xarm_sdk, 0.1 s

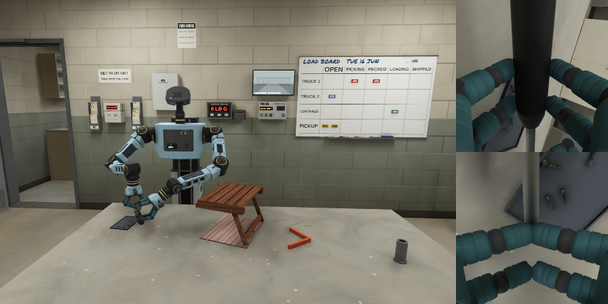R 470 -164 60, 0 0 -100, 50 -87 0, 0, tips 19 -5 109, 19 5 109, -19 7 110, -19 -7 110. L 587 -91 74, 41 -71 -58, 29 -50 82, 22, tips 19 19 130, 19 -19 130, -19 -19 130, -19 19 130. Base. Camera 1825 425 625, -98 -6 -18, -6 100 0
right.set_servo_cartesian([470.0, -163.5, 59.7, -179.9, 0.1, 29.9])
right.set_gripper_position(0)
right.move_thumb(18.6, -5.3, 108.5)
right.move_index(18.6, 5.0, 108.5)
right.move_middle(-18.6, 6.8, 109.6)
right.move_ring(-18.6, -7.1, 109.6)
left.set_servo_cartesian([586.6, -91.0, 74.2, 125.2, 0.0, 29.9])
left.set_gripper_position(165)
left.move_thumb(18.7, 19.3, 129.8)
left.move_index(18.6, -18.5, 130.1)
left.move_middle(-18.6, -18.9, 130.3)
left.move_ring(-18.6, 19.0, 129.8)
base.move(0.0, 0.0, 0.0)

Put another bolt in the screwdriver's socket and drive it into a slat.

right.set_servo_cartesian([466.2, -165.4, 60.0, -179.9, 0.1, 29.9])
right.move_thumb(18.6, -7.3, 108.5)
right.move_index(18.6, 8.0, 108.5)
right.move_middle(-18.6, 7.8, 108.6)
right.move_ring(-18.6, -9.1, 108.6)
left.set_servo_cartesian([586.1, -90.8, 74.2, 125.2, 0.2, 29.8])
left.set_gripper_position(52)
left.move_thumb(18.3, -3.0, 120.7)
left.move_index(17.6, 17.2, 108.3)
left.move_middle(-19.6, 18.1, 107.3)
left.move_ring(-19.6, -16.0, 109.8)
base.move(0.1, -0.2, 0.0)
